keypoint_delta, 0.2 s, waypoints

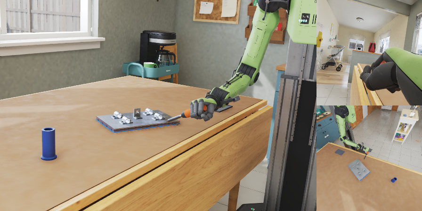R 171 387 1267, -16 65 -74, -68 -62 -39, 0, tips 35 65 102, 20 40 66, 5 38 66, -10 35 60. Base. Camera 466, 1 25 97, 100 -5 0

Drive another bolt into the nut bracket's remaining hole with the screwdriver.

R493471518516448459516445464t499500500i501507491m499508493r499508494 B500500500
